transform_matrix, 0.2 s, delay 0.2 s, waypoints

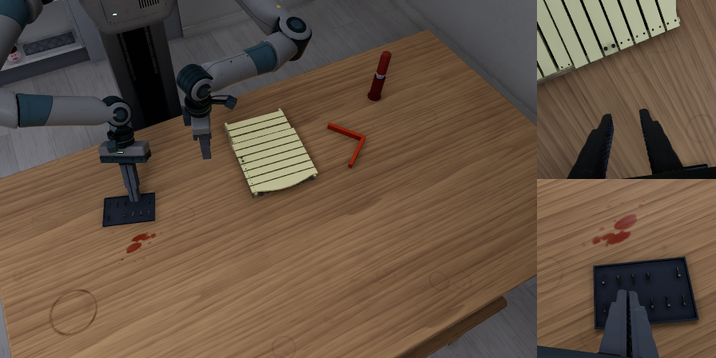R 585 -211 41, 44 -15 -88, -51 -85 -12, 2. L 576 23 121, 0 1 -100, 94 -34 0, 36. Base. Camera 1363 -198 1133, -50 27 -82, 46 89 2
right matrix: 0.735 -0.513 0.443 0.585 -0.506 -0.850 -0.147 -0.211 0.452 -0.116 -0.884 0.041; gripper: 0.002
left matrix: 0.336 0.942 -0.001 0.576 0.942 -0.336 0.007 0.023 0.006 -0.003 -1.000 0.121; gripper: 0.036
base: 0.000 0.000 0.000

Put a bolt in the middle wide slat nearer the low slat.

right matrix: 0.539 -0.726 0.426 0.578 -0.833 -0.536 0.140 -0.158 0.127 -0.430 -0.894 0.052; gripper: 0.000
left matrix: 0.336 0.942 -0.002 0.575 0.942 -0.336 0.006 0.022 0.005 -0.004 -1.000 0.116
base: 0.000 -0.001 0.000
